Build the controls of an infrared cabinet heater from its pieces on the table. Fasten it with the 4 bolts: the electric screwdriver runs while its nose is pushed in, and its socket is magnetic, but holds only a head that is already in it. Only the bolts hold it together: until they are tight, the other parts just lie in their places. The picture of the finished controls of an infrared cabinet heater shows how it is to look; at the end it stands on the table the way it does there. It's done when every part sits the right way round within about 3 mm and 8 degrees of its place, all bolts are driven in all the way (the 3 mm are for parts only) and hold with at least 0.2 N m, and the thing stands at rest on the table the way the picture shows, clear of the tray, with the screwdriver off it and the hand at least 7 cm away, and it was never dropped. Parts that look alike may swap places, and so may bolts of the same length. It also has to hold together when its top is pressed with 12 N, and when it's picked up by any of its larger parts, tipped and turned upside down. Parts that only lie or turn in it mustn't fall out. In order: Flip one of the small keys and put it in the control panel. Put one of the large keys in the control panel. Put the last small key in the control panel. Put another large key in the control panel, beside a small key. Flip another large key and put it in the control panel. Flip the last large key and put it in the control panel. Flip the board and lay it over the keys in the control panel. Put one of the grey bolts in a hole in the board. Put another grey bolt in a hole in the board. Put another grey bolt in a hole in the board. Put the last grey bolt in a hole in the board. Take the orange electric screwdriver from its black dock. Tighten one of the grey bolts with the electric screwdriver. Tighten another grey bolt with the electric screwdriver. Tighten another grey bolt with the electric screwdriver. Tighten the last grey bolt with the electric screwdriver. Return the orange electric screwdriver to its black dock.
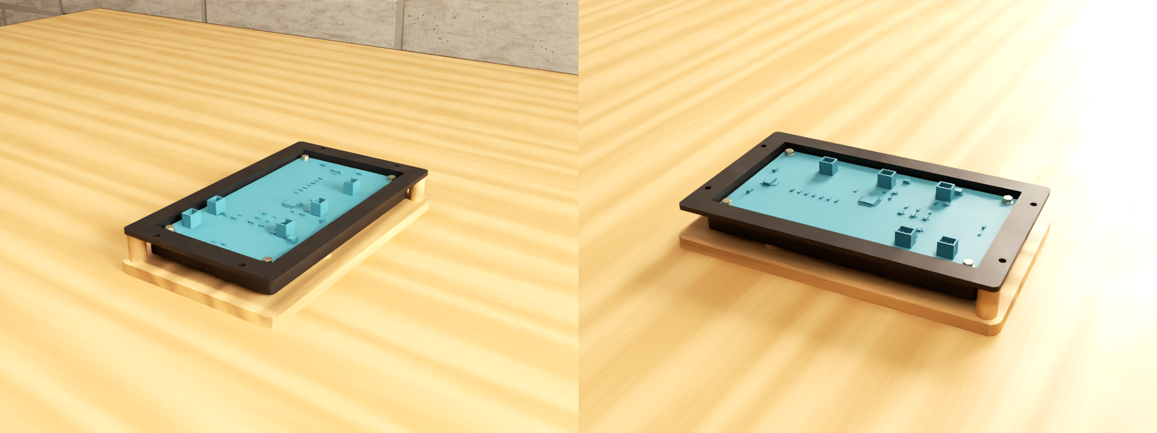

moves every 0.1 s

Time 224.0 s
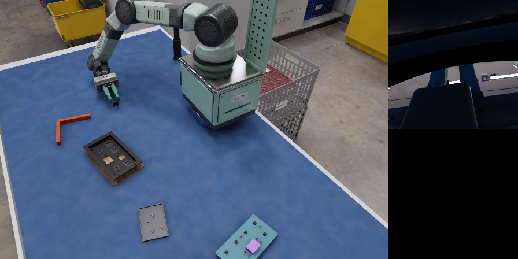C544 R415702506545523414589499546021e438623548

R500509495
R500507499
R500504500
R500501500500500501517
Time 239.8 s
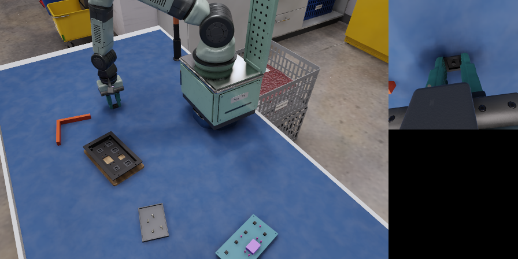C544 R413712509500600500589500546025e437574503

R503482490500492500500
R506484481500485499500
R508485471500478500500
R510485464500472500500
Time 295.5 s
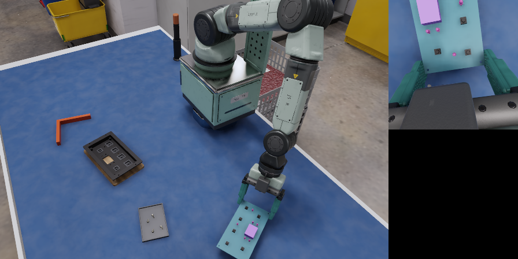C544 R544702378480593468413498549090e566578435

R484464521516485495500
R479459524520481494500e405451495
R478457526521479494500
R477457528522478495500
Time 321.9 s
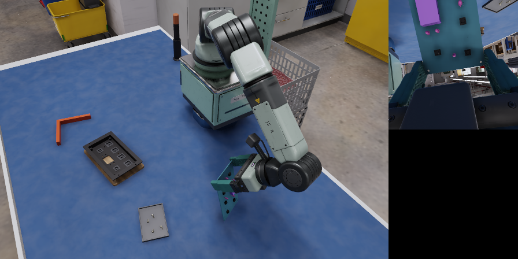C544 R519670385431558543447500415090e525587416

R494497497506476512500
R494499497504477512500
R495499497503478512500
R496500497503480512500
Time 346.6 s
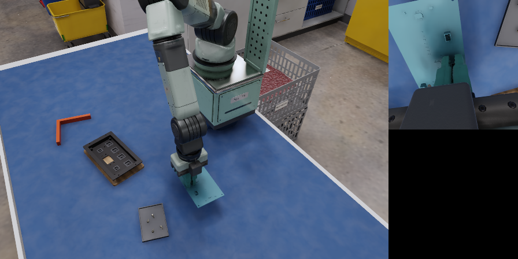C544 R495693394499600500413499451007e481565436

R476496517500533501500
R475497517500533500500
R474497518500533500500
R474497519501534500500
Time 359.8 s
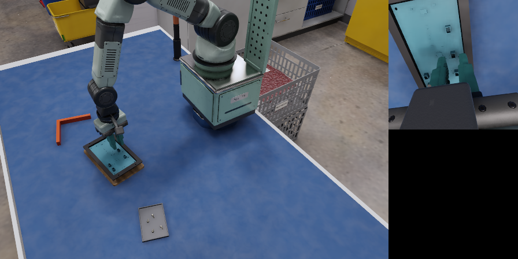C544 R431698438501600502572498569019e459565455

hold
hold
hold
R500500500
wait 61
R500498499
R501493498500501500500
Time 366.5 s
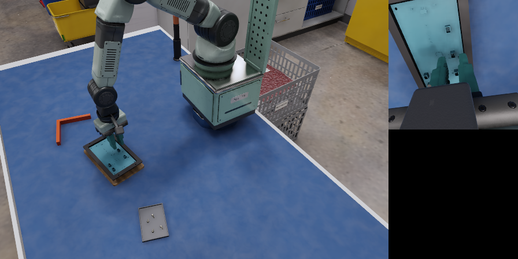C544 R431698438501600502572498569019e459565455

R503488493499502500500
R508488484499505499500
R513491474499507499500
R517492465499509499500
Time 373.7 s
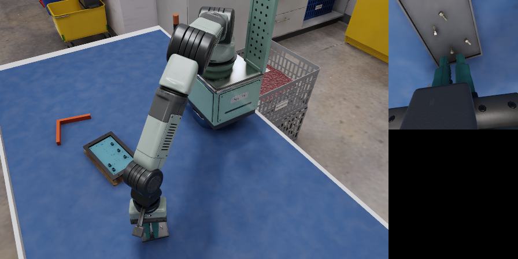C544 R469708360501599490600500508012e498593416

R500506501
R500506501
R500505500
hold
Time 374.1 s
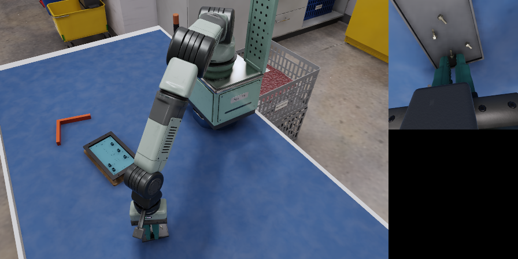C544 R469711360501599490600500507012e497595416

hold
R500500500500500500495
hold
hold
hold
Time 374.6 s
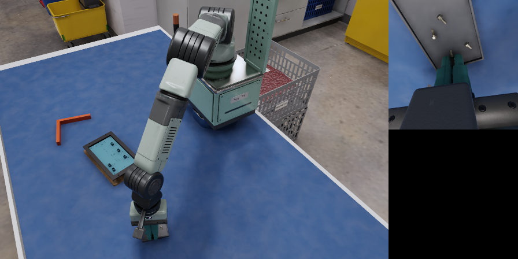C544 R469711360501600490600500507006e497595416

R500500500500500500497
hold
hold
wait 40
R499496501
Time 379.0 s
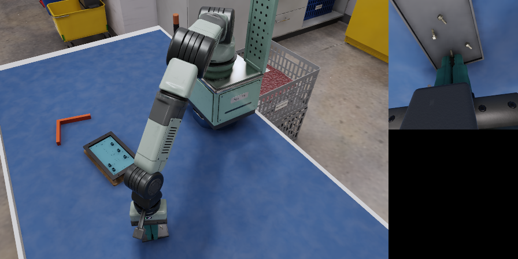C544 R469711360501600490600500507006e497595416

R498489501500500499500
R493485505501499496500
R486487513503498492500
R478488521504496487500
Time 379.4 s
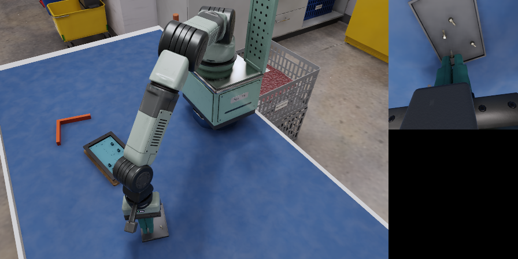C544 R465705363509599493599492509006e493591418

R470486526505495484500
R466485530504495482500
R464486534503495481500
R463487536499496482500
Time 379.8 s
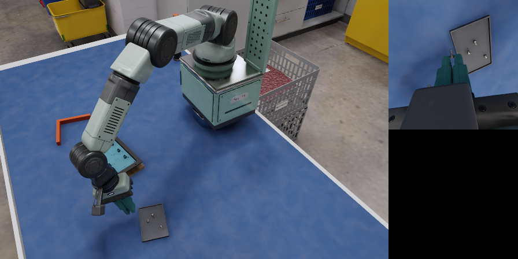C544 R450699376534594499593466515006e473593426

R464489536494497483500
R466491535488498485500
R466492537483500486500
R466493539480501487500
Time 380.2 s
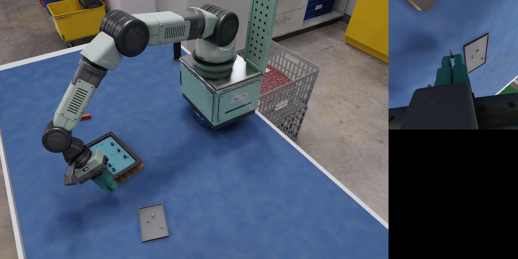C544 R436695392554583483584451525006e454594441

R467494540479501488500
R469494540478501488500
R469494541477502489500
R470495541476501491500
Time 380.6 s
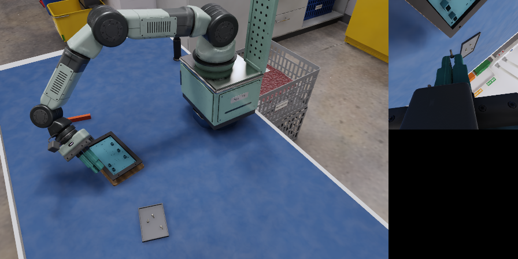C544 R424693406564566461577448538006e437599463

R472498541474499495500
R473501544472498499500
R475504547471497504500
R478506546471496507500
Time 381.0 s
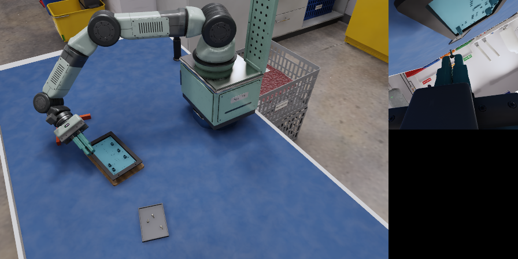C544 R411693427566543439574470560006e428611485

R483507541473496509500
R488508534477496508500
R491508526483497507500
R494509517489498504500
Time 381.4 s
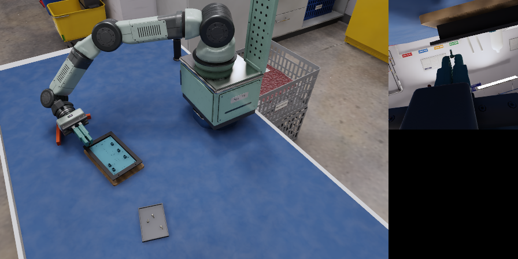C544 R406696440566530431573497568006e426624498

R497510509495499502500
R500509502
R500505500500500500500
hold
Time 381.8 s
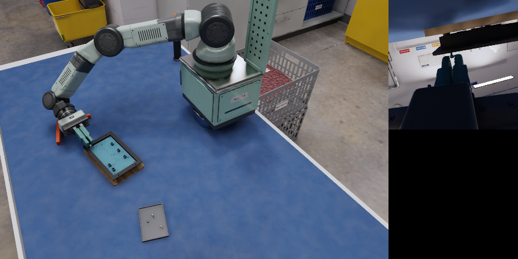C544 R406699441566529431573500569006e427629499

hold
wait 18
R500501500
R499502500
R499503500
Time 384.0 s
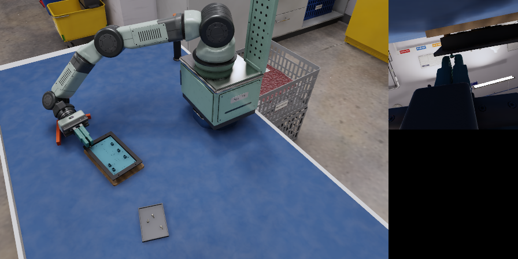C544 R406700441566529430573500569006e427630499

hold
R500502500
hold
R501502499
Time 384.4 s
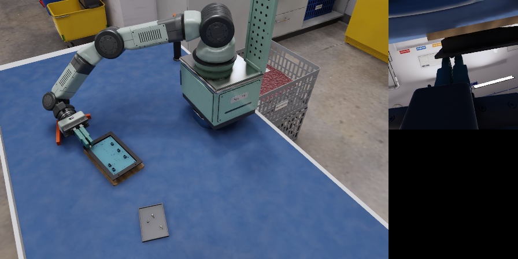C544 R406700441566529431573499569006e427631499

hold
R500502500
R500502500
R500502500
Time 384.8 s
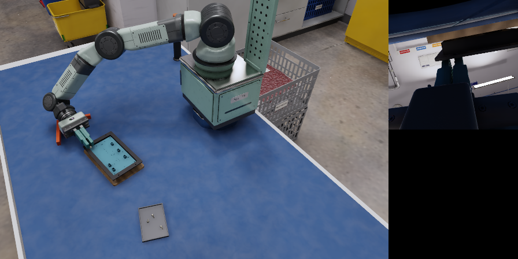C544 R406701441566529431573499569006e427632499

hold
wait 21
R500500500500500500504
hold
hold
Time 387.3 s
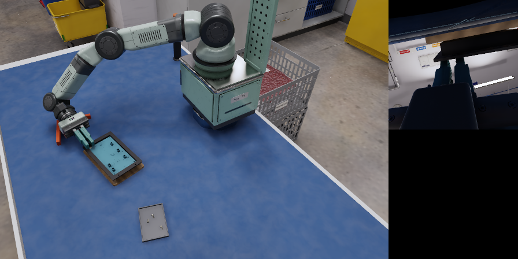C544 R406701441566529431573499569010e427632499

hold
hold
R500497500
R500495500
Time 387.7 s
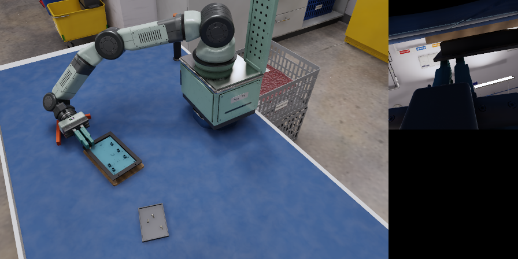C544 R406701441566529431573499569010e427631499

R499492500
R500491500
R500491500
R500493500500500500516
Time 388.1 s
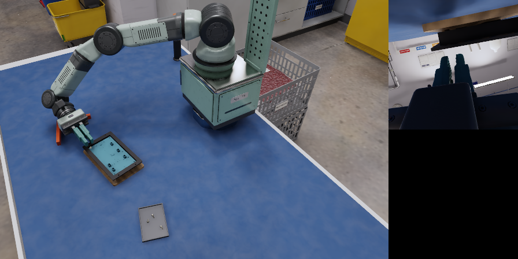C544 R406697441566529430573500569010e427627499

R500496500
hold
R499499500
hold
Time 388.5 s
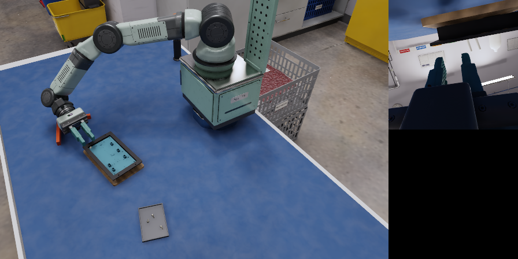C544 R405696441566529430573499569026e426626500

hold
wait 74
R502495498
R504489496
R509486490500501501500
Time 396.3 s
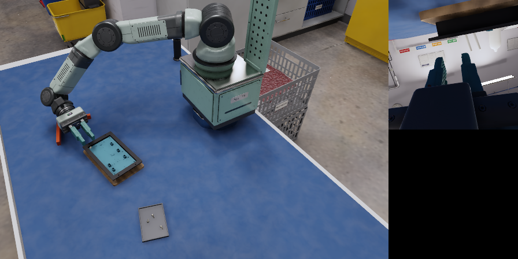C544 R406694440566529430573499569026e426624500

R516488483501502501500
R524489474502502502500
R530489467503502502500
R535490462503503502500
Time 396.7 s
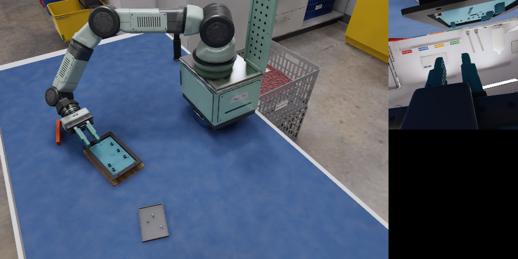C544 R416689430563532429575500567026e426610498

R536494461503503502500
R537498461503503502500
R539500460503503502500
R538502461502503503500
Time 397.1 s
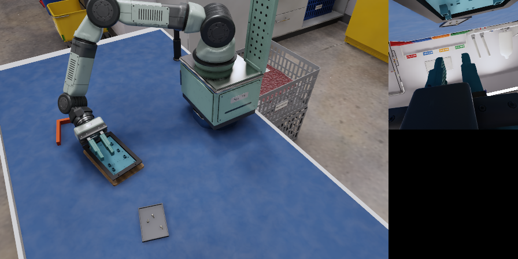C544 R431688414559536428578499563026e428600491

R538504459502503503500
R538506459503502502500
R539507458503502502500
R538510459503503502500
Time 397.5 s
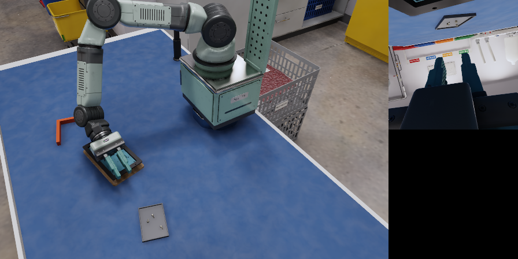C544 R448690397555541427580500561026e430598482

R535514461503503502500
R532516464502503502500
R529516467502503502500
R524514474502502501500
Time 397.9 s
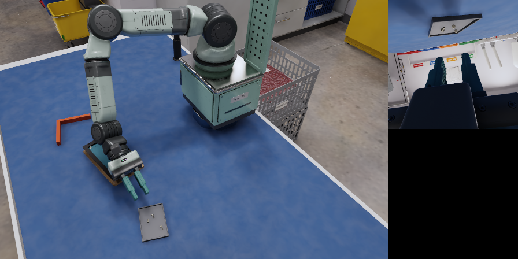C544 R461696381551545427582500557026e432604473

R520513479502501501500
R513513487501501501500
R507513494
R502510498
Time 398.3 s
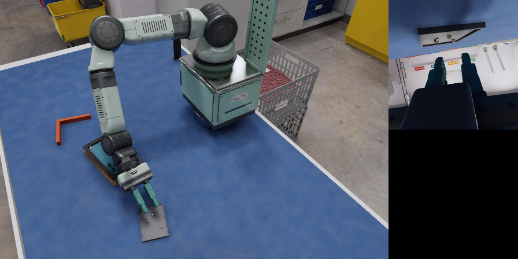C544 R468702375550547427583500556026e433610468

hold
hold
hold
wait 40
R500501500500501500492
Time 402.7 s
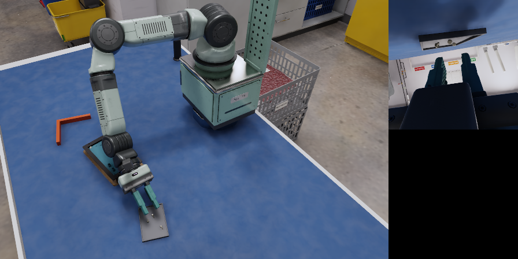C544 R468703375550547427583500556026e433611468

R500503500
R500504500500501500492
R500505500500502500494
R501505500500502500500
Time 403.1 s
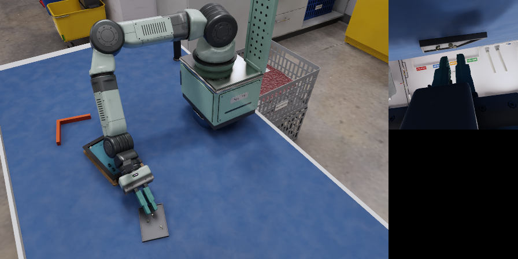C544 R468705375548547426584500554012e432613469

R501506500
R500506499500501500500
R499506499
R500505500
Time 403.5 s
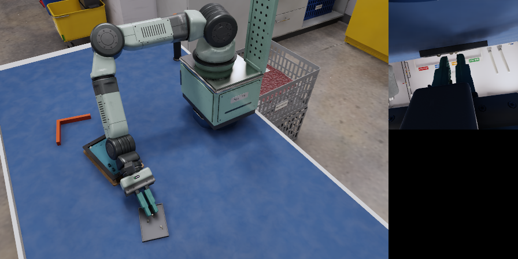C544 R468707375547547425585500553012e432616470

R500504500
hold
R500501500
hold
R500500500500500500495
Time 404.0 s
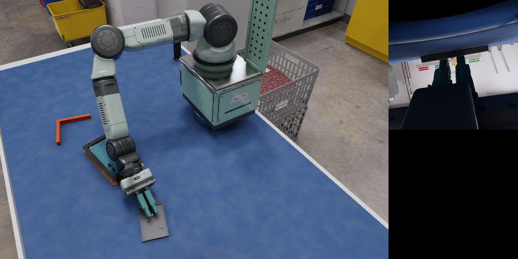C544 R468708375547547425585500553012e432617470

hold
R500500500500500500495
R500500500500500500497
hold
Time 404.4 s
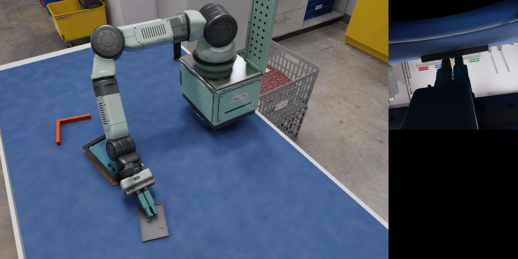C544 R468708375547547425585500553007e432617470

hold
hold
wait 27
R500496500
R499490501501500501500
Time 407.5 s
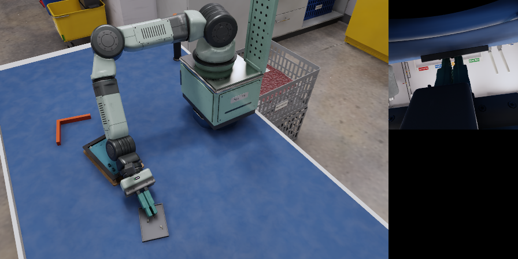C544 R468708375547547425585500553006e432617470

R495486505505500503500
R487488511511499507500
R479491518517499511500
R473491524522498514500
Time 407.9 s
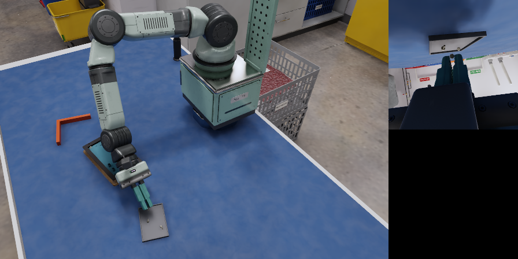C544 R463703379543561433584500554006e435601466

R469491531525498516500
R466491534525498517500
R464493537526498518500
R465495537527498518500
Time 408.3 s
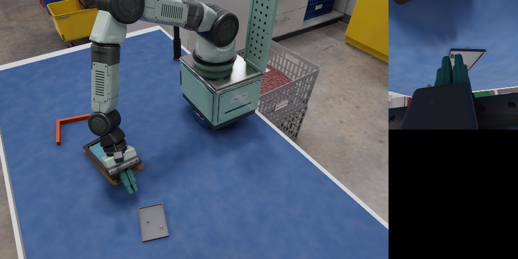C544 R449700393526588460583501556006e454577450

R467496536526498517500
R470499534523498516500
R475501530519498514500
R482504523515499510500
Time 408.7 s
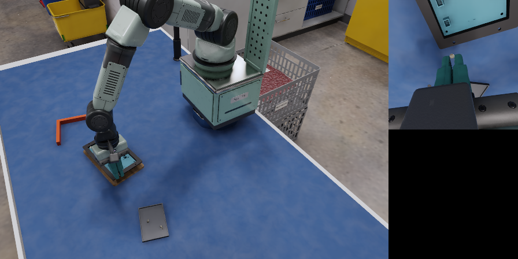C544 R437699406506599490581501559006e472573436

R488507515510499507500
R494510507
R498510503
R500506501501500500500
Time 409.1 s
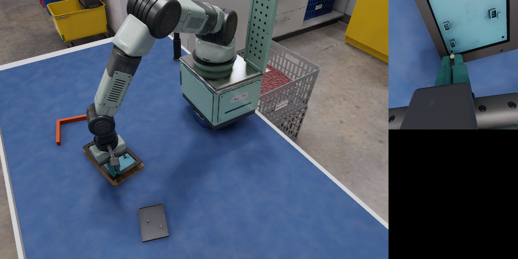C544 R434702410499600499581501559006e476576432

hold
hold
hold
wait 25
R500502499
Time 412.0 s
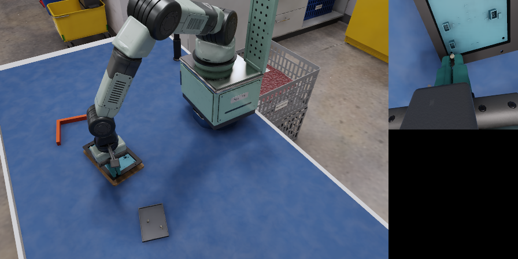C544 R434703411499600500581501559006e476577432

hold
R500503500
R499502500
R499502500
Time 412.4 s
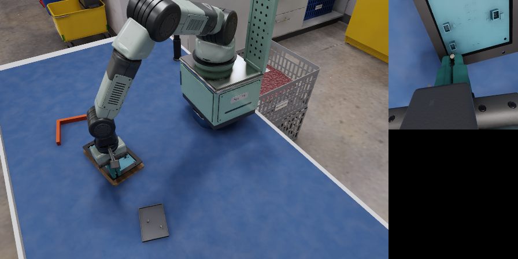C544 R433704410499600500580501559006e476578431

hold
R500502500
hold
R501502500
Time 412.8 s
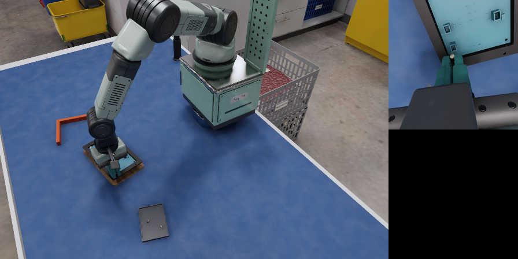C544 R433704410499600500581501559006e475578431

hold
hold
hold
hold
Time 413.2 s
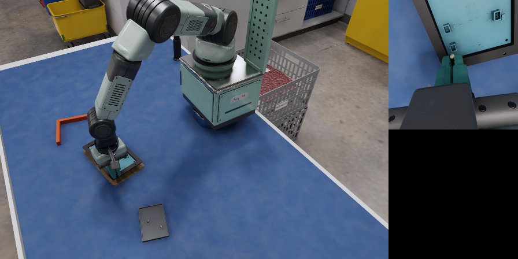C544 R433704410499600500581501559006e475578431

hold
hold
hold
hold
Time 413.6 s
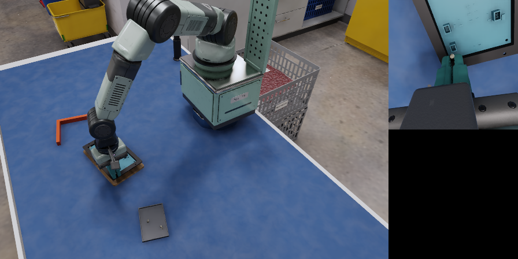C544 R433704410499600500581501559006e475578431

hold
hold
hold
hold
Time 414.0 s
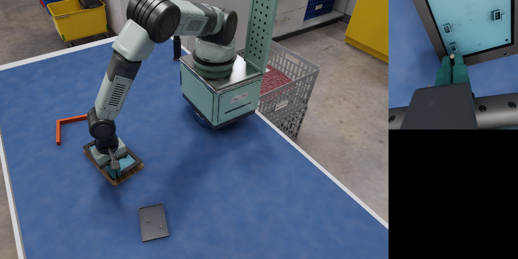C544 R433704410499600500580501559006e475578431

hold
hold
hold
hold
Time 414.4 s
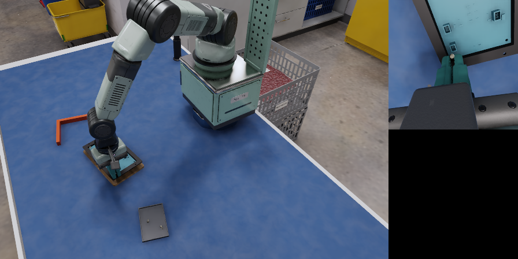C544 R433704410499600500580501559006e475578431

hold
hold
hold
hold
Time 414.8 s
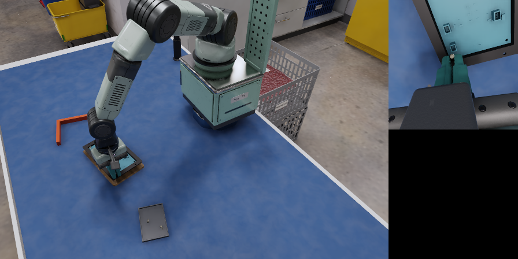C544 R433704410499600500580501559006e475578431

hold
hold
R500500499500500500504
hold
